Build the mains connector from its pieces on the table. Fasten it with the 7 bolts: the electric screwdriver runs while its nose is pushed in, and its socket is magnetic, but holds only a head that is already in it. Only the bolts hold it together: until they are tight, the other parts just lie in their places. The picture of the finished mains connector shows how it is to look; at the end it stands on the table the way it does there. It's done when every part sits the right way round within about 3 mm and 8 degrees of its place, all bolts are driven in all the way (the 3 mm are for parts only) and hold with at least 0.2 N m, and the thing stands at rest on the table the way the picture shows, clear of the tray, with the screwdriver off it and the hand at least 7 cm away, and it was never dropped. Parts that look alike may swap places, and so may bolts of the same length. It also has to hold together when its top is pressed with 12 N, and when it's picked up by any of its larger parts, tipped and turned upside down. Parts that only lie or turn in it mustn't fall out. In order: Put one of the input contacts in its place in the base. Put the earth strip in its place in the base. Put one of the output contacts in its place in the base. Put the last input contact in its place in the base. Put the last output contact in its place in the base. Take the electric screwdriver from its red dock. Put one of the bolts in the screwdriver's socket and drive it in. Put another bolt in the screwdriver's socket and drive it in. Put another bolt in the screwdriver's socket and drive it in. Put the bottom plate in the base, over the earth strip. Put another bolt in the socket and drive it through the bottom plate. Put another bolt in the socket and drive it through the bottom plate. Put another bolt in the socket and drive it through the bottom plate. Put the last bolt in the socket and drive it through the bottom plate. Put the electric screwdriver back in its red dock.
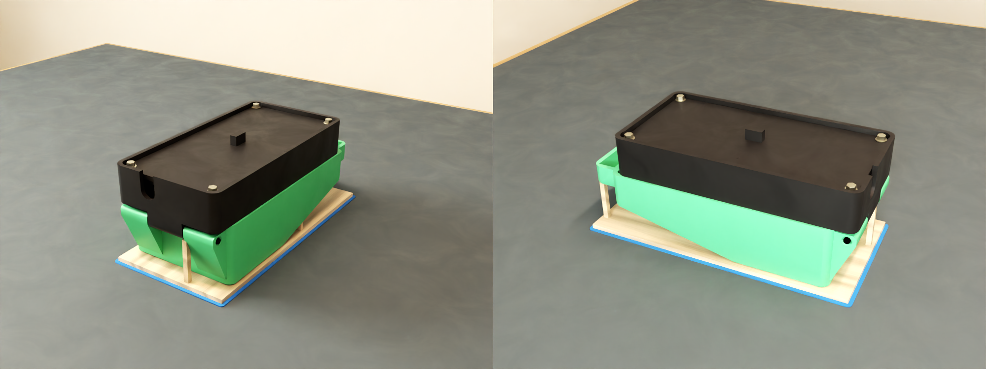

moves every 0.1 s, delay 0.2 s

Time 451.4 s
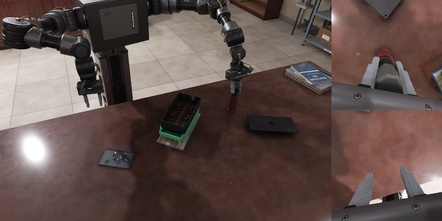C540 R417690483500600500402500481050e360597478 L599700526509597478408500461029e572608595

L499470500
L499464499
L500462500
L500462500
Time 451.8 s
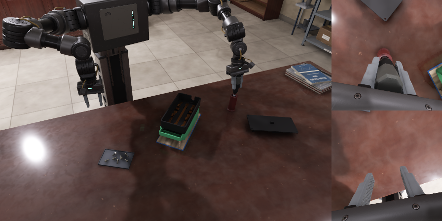C540 R416690483500600500402500481050e360597478 L599690526509597477408500461029e572603597

L501464501
L500470500
L499478500
L499488500
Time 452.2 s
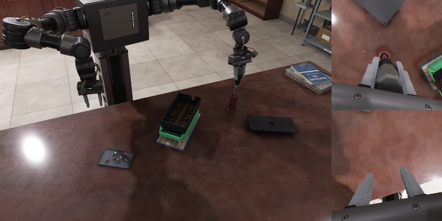C540 R417690483500600500402500481050e360597478 L599676526509597477408500461029e571595598

hold
L500499500
hold
hold
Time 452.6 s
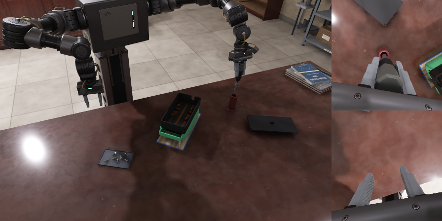C540 R417690483500600500402500481050e360597478 L599673526509597478408500461029e570593598

hold
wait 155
R502503496500502500492
R505508487500505500500
R509515477500509500500
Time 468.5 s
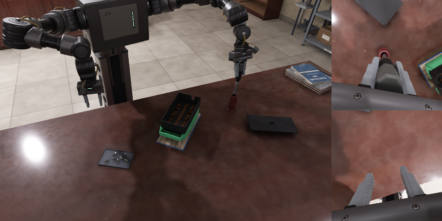C540 R417690483500600500402500481050e361597478 L599673526509597478408500461029e570593598

R513520469500515500500
R515523464500520500500
R516523462500523500500
R516523462499525500500
